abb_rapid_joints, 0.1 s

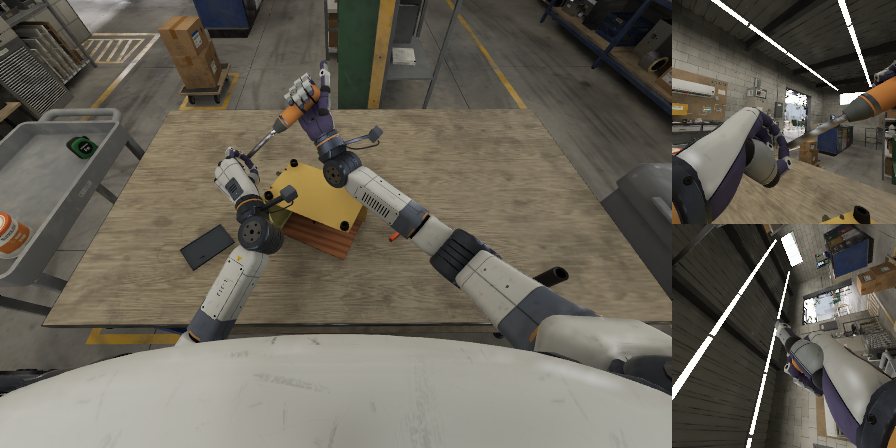R joints 43 7 -55 75 52 33 124, 638 82 471, 2 48 88, 98 16 -11, 0, tips 66 95 79, 21 35 71, 5 30 65, -11 28 63, -28 41 73. L joints 1 14 -24 117 -71 -56 107, 571 219 298, 93 5 -37, -24 -67 -70, 0, tips 18 -42 106, 20 -52 107, 7 -45 63, -10 -43 57, -22 -42 51. Torso joints 782. Base. Head 0 58. Camera 120 0 719, 53 0 -85, 0 -100 0
T_ROB_R: MoveAbsJ [43.1,6.8,-54.5,74.8,52.1,33.3,123.8], vmax, fine, tool0;
T_ROB_R: g_MoveTo 0.0;
T_ROB_R: Set_thumb [66.3,94.6,79.3];
T_ROB_R: Set_index [21.3,35.0,71.0];
T_ROB_R: Set_middle [4.7,30.4,65.0];
T_ROB_R: Set_ring [-11.0,28.1,62.7];
T_ROB_R: Set_little [-28.2,41.1,72.9];
T_ROB_L: MoveAbsJ [0.8,13.6,-24.0,116.7,-70.6,-55.7,107.4], vmax, fine, tool0;
T_ROB_L: g_MoveTo 0.0;
T_ROB_L: Set_thumb [17.6,-41.9,106.4];
T_ROB_L: Set_index [19.6,-51.6,107.4];
T_ROB_L: Set_middle [6.7,-44.6,63.3];
T_ROB_L: Set_ring [-10.1,-43.2,56.7];
T_ROB_L: Set_little [-21.9,-41.7,51.3];
Set_torso [781.7];
Set_base [0.0,0.0,0.0];
Set_head [-0.1,57.9];

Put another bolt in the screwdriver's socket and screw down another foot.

T_ROB_R: MoveAbsJ [42.8,6.5,-54.3,75.0,52.4,33.1,123.6], vmax, fine, tool0;
T_ROB_R: Set_thumb [63.5,96.1,79.7];
T_ROB_R: Set_index [21.6,36.4,66.6];
T_ROB_R: Set_middle [4.9,34.0,59.3];
T_ROB_R: Set_ring [-11.3,31.4,57.4];
T_ROB_R: Set_little [-28.5,41.6,71.3];
T_ROB_L: MoveAbsJ [0.7,13.6,-23.9,116.6,-70.6,-55.6,107.5], vmax, fine, tool0;
T_ROB_L: g_MoveTo 0.3;
T_ROB_L: Set_thumb [18.7,-47.7,103.1];
T_ROB_L: Set_index [20.2,-47.7,105.3];
T_ROB_L: Set_middle [6.6,-44.6,63.5];
T_ROB_L: Set_ring [-10.2,-43.3,56.6];
T_ROB_L: Set_little [-21.5,-41.7,51.2];
Set_base [0.0,-0.1,0.0];
